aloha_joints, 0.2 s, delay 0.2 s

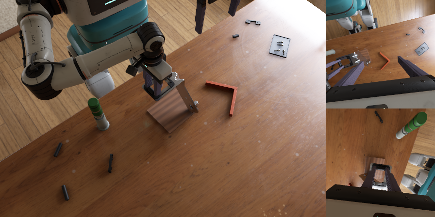R joints 96 20 -84 101 -83 97 -17, 407 -39 960, 0 -1 -100, -99 -15 1, 35. L joints -32 133 57 110 129 -91 52, 376 230 1097, 0 0 -100, 0 100 0, 128. Torso joints 327. Base. Camera 868 -302 1828, -38 25 -89, 55 83 0
[-0.551, 2.324, 0.988, 1.913, 2.247, -1.591, 0.901, 1.00, 1.667, 0.351, -1.467, 1.771, -1.455, 1.696, -0.291, 0.27, 0.327, 0.000, 0.000, 0.000]

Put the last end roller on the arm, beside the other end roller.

[-0.551, 2.324, 0.988, 1.913, 2.247, -1.591, 0.901, 1.00, 1.675, 0.350, -1.460, 1.767, -1.445, 1.704, -0.292, 0.36, 0.327, 0.000, 0.000, 0.000]
